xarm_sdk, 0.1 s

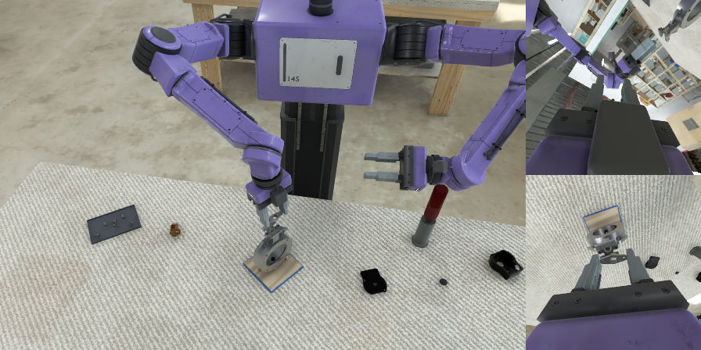R 502 -76 217, -1 10 -99, -67 74 8, 46. L 421 139 322, 1 -100 0, 86 1 -50, 34. Camera 1136 -5 1008, -69 -10 -72, -12 99 -3
right.set_servo_cartesian([502.4, -76.3, 217.1, 175.2, 3.5, -137.9])
right.set_gripper_position(419)
left.set_servo_cartesian([420.9, 138.7, 321.6, -90.4, 59.7, -180.0])
left.set_gripper_position(306)

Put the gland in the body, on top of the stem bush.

right.set_servo_cartesian([507.9, -81.1, 212.1, 179.4, 0.3, -133.2])
right.set_gripper_position(328)
left.set_servo_cartesian([421.0, 138.7, 321.8, -90.4, 59.7, -180.1])
